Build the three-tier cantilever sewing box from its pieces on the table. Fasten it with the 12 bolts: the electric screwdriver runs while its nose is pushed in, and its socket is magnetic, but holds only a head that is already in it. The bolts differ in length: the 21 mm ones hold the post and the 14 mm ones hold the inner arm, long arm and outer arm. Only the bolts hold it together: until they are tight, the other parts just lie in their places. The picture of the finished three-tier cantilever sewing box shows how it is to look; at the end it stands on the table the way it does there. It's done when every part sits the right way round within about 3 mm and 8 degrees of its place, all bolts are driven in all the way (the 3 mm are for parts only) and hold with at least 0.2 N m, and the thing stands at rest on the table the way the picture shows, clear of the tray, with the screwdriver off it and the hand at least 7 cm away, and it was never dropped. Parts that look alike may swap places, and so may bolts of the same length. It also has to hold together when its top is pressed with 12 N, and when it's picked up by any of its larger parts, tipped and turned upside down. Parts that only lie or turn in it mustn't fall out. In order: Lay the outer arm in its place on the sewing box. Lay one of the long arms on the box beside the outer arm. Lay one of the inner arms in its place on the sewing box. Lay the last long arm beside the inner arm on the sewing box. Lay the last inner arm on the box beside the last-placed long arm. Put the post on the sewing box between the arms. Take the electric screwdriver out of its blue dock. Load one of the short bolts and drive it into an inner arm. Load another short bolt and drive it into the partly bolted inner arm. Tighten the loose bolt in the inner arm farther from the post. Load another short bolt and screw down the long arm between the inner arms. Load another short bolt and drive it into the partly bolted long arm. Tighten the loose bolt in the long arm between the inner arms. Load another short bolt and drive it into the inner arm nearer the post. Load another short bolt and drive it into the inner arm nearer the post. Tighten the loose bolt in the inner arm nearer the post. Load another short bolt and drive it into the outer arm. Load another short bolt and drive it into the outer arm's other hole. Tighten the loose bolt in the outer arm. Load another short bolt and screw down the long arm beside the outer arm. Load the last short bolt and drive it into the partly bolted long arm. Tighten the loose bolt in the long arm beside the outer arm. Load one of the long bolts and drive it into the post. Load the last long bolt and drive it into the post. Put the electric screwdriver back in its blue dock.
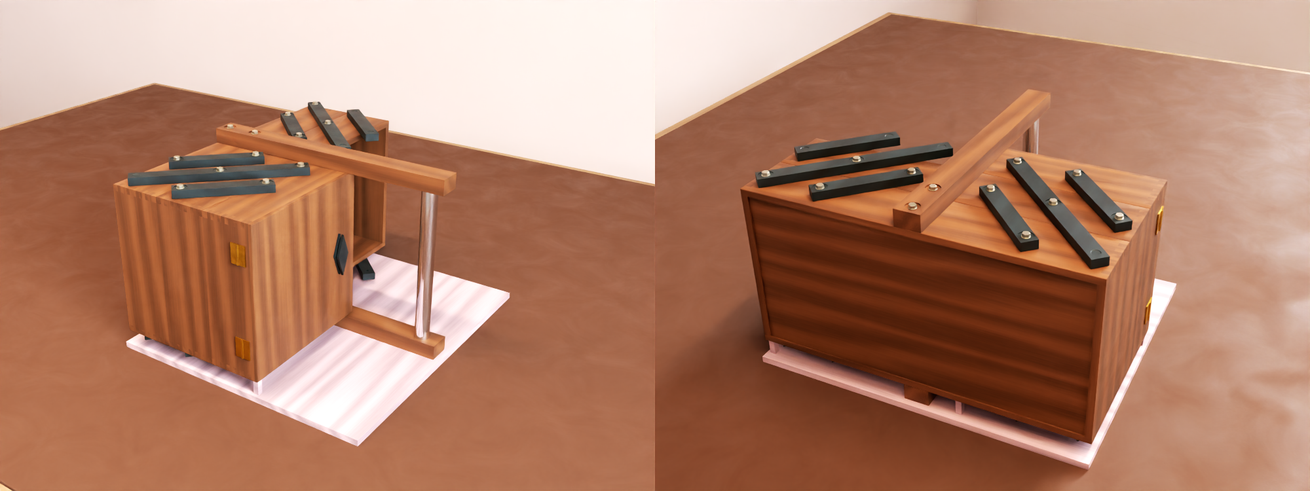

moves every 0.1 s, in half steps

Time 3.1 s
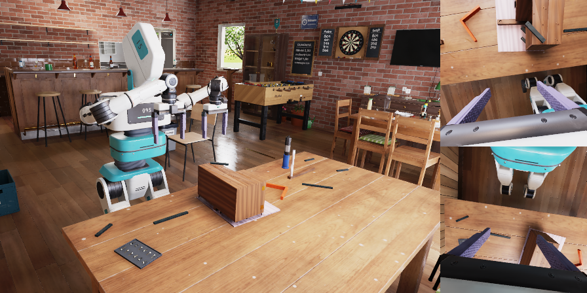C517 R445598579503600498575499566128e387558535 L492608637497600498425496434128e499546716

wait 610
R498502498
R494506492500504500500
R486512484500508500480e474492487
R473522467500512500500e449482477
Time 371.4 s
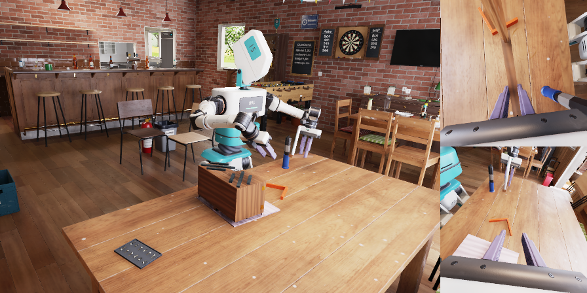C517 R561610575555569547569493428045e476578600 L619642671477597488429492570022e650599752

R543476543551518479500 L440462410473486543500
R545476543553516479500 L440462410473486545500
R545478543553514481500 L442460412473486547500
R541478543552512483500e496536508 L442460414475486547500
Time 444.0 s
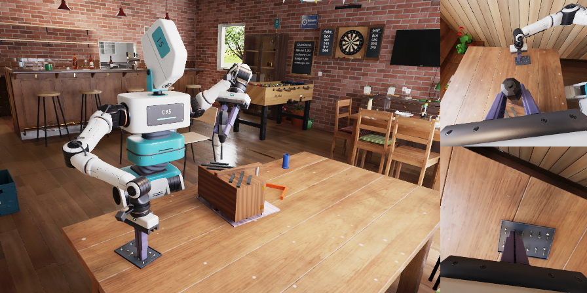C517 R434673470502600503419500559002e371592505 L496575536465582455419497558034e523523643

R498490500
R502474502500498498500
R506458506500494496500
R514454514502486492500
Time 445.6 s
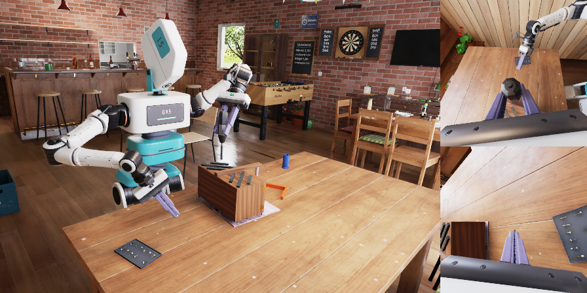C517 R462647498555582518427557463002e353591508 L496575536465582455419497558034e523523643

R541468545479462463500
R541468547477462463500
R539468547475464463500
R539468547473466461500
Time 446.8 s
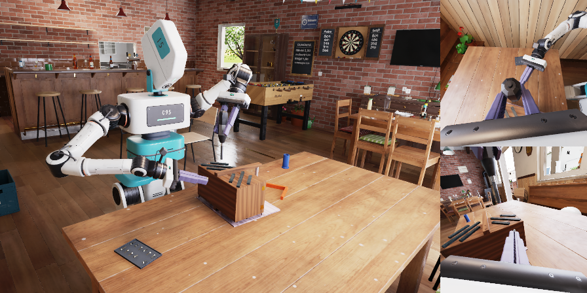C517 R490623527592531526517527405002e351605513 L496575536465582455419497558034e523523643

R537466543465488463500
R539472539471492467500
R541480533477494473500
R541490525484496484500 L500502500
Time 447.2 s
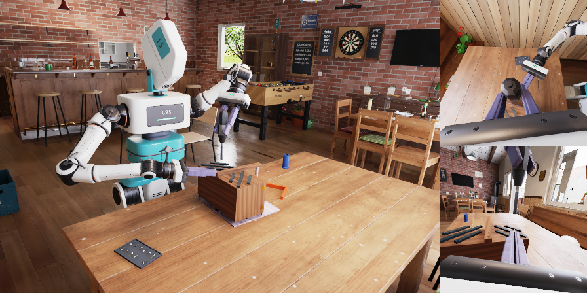C517 R499617536595516526526503404002e357614516 L496575536465582455419497558034e523523643

R538498517 L500510500
R530502511498500498500 L500518500
R518502508 L500522500
R508502504 L500518500
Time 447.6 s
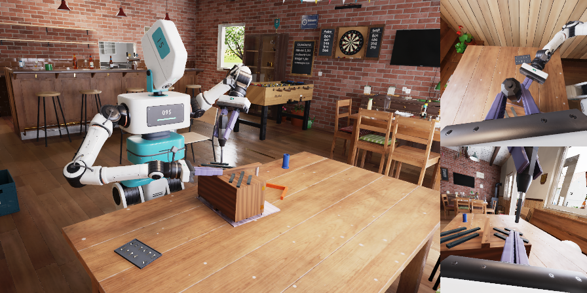C517 R505617538595514526527500404002e364616516 L496580535465582455419497558034e524524643

L500514500
R500500500
hold
L500498502
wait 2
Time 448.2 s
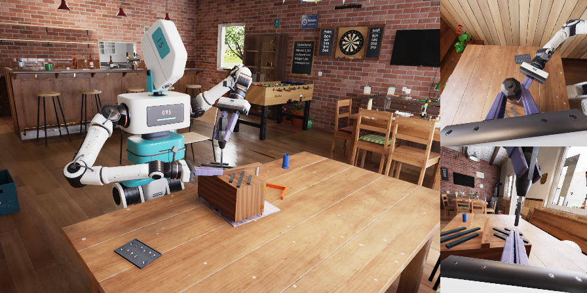C517 R505618538595514526527501404002e364616516 L496581536465582455419497558034e524525643

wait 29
L500500500
L502504502
L502508504
L504512504
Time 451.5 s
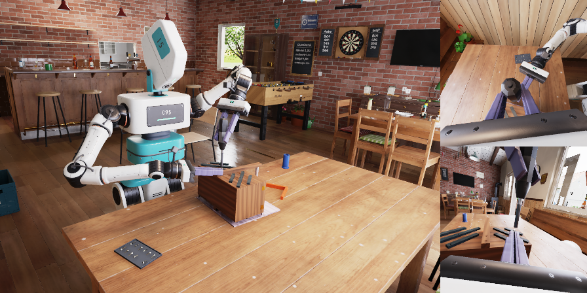C517 R505618538595514526527501404002e364616516 L496583536465582455419497558034e525525643

R500498500 L504514504
L502514502
L500510502
L500510502
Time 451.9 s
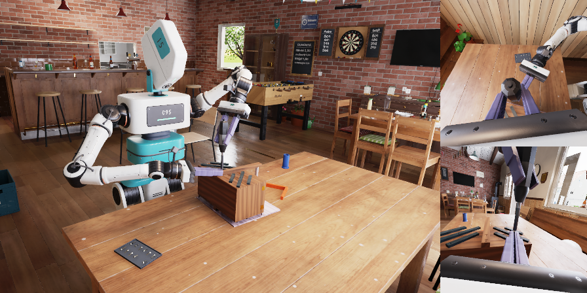C517 R505618538595515526527501404002e364616516 L497586536465582455419497558034e526526643

L500512502502500500500
hold
L500510502
hold
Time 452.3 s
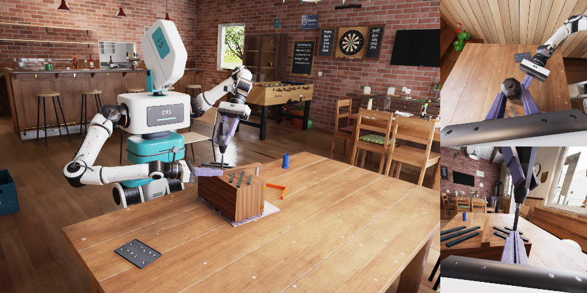C517 R505618538595516526527501404002e364616516 L497586536465582455419497558034e526527643

hold
L498504502
L498502502
L498498502
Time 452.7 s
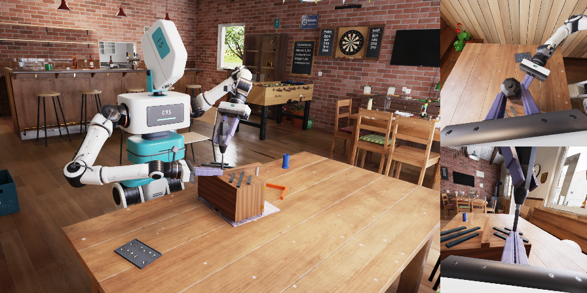C517 R505618538595515526527501404001e364616516 L497586536465582455419497558034e526526643

L500498502
hold
hold
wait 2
Le512514498
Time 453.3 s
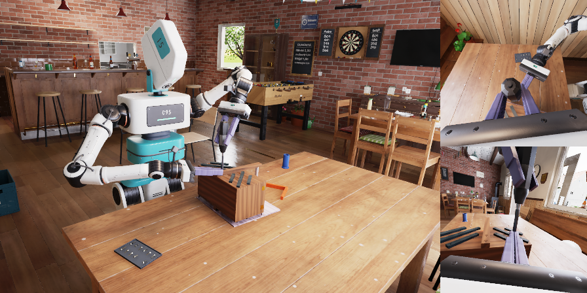C517 R505618538595515526527500404001e364616516 L497586536465582455419497558034e526526643

hold
hold
hold
L498500500
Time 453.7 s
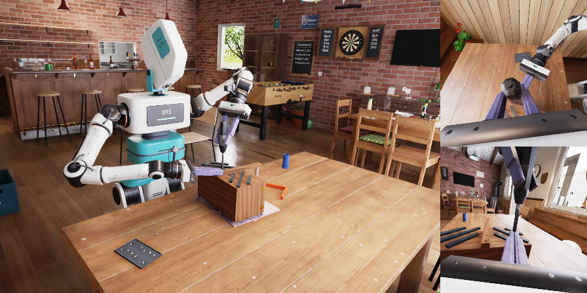C517 R505618538595515526527500404001e364616516 L497586536465582455419497558034e527528643

hold
hold
hold
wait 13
R500498500500500498514
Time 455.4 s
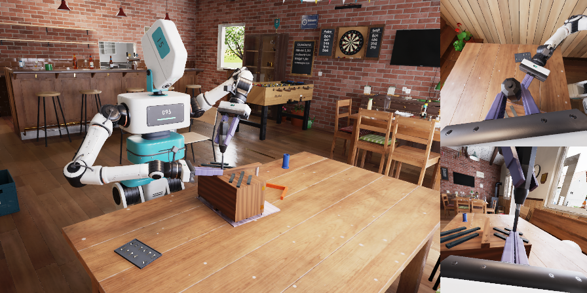C517 R505618538595515526527501404001e364616516 L497586536465582455419497558034e527528643

R500498500500500500511
hold
hold
hold
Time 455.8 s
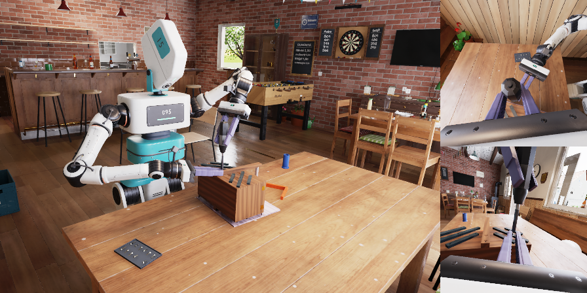C517 R505618538595515526527500404012e364615516 L497586536465583456419497558034e527528643

R500498502500500498500
hold
R496498502
R492498502
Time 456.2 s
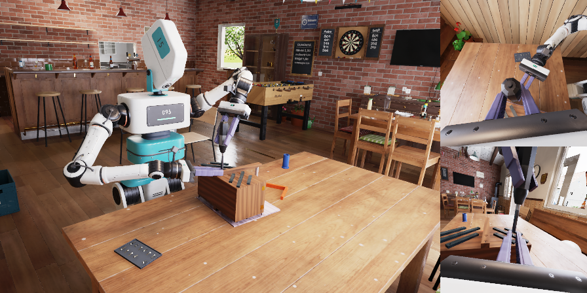C517 R505617538595514526527500404012e364616516 L497586536465583456419497558034e527528643

R478496495
R460500489502500502503 L500492500
R446502481506502506500 L506488500
R441504474512502512500 L518486498
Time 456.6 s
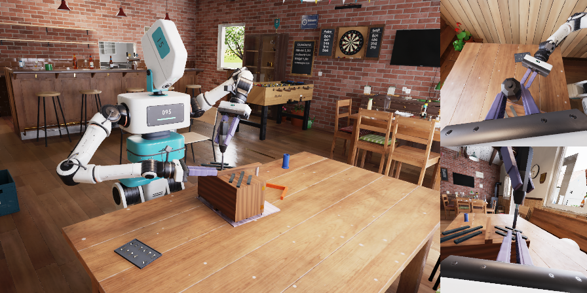C517 R497617535595516526526503403015e356614517 L497586536465583456419497558034e527528643

R443512468519504521495 L538490499
R451526463529506529500 L556494499
R457534459535510535500 L572502498
R459536459537514539504 L584508494
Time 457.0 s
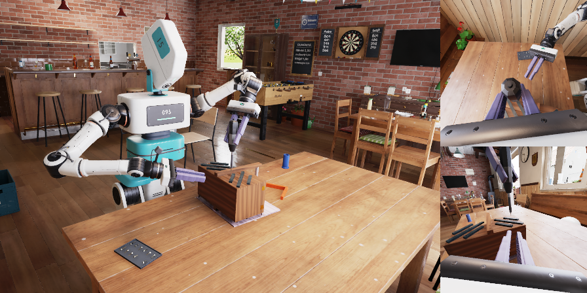C517 R486622527592530526518527405009e347605515 L509585536465582456419497558034e529532642

R459538459537518541500 L580516494
R459538457537520543500 L566520494
R459538455537522541500 L546526495
R461536455535524541500 L528530499
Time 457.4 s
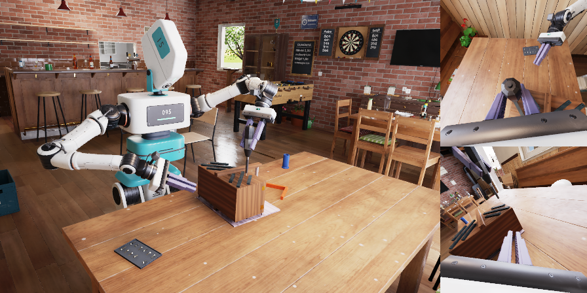C517 R476631518583550524492554416009e344596513 L523590535464582456419496558034e532538639

R461536457533526541500 L514526500500498498500
R459534455531528539500 L504518500
R457534455531532539500 L500508500
R457532455529534539500
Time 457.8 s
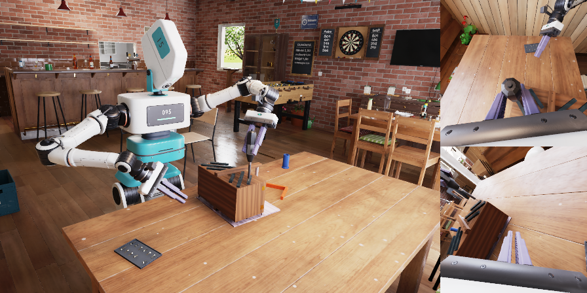C517 R467639508571567522458565437009e344592512 L525594534466583456418497558034e533539639

R459532455527536539500
R459532457525538539500 L500498502
R457534455521540537500
R455534457519542537500
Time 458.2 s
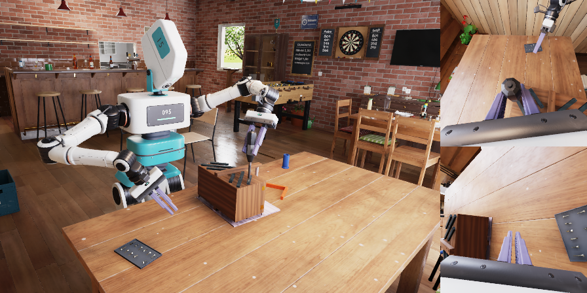C517 R457647499555581518426558466009e347590510 L525595535466583456418497558034e533539639

R457532457517544536500
R457532455515544534500e524488489
R457530453513546534500
R455530455511548534500
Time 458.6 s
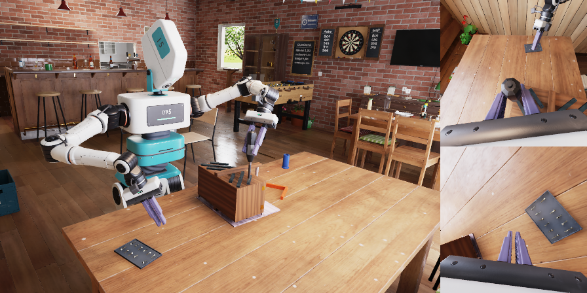C517 R447653490537592514407538501009e351588508 L525594535466583456418497558034e533539639

R455528455507548532500
R455528457505548532500
R455528457503548532500
R457530457499548530500
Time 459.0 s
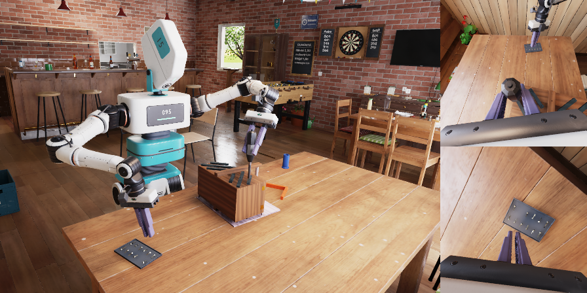C517 R437659481518598508408514537009e357588506 L525594535466583456418497558034e533539639

R463528461497544526500
R469524469497538522500
R479520477498526516500
R488514488498514508500
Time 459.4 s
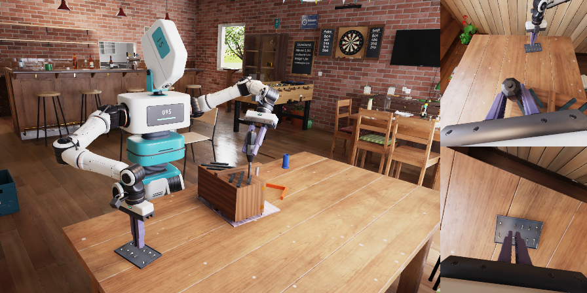C517 R430665474503600504421500561009e363589505 L525595535466583456418497558034e533539639

R494508496498506504500
R498504498
hold
R500500500
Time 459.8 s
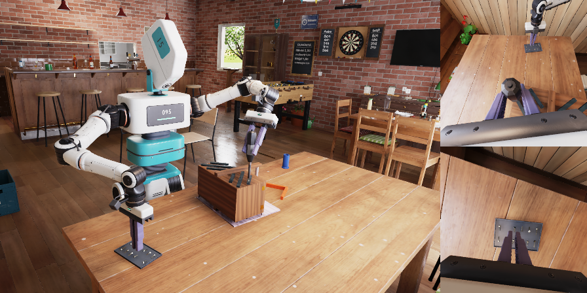C517 R430666473502600503423499563009e364589505 L525595535466583456418497558034e533539639

hold
hold
hold
hold
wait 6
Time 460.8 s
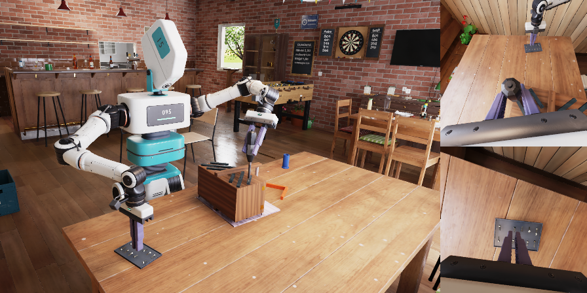C517 R430666473502600503422500563009e364589505 L525595535466583456418497558034e533539639

hold
hold
hold
hold
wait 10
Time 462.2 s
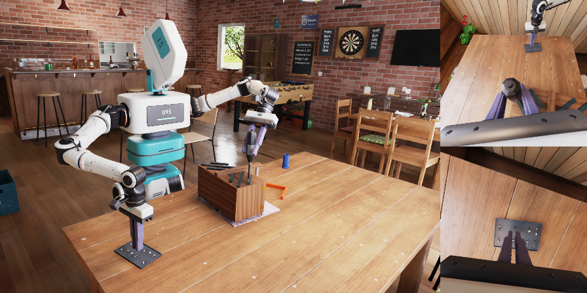C517 R430666473502600503422500563009e364589505 L525595535466583456418497558034e533539639

hold
hold
hold
hold
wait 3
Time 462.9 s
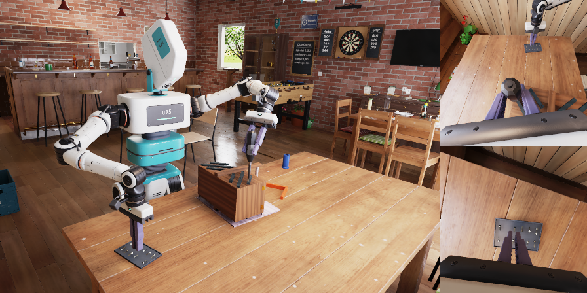C517 R430666473502600503422500563009e364589505 L525595535466583456418497558034e533539639

hold
hold
hold
hold
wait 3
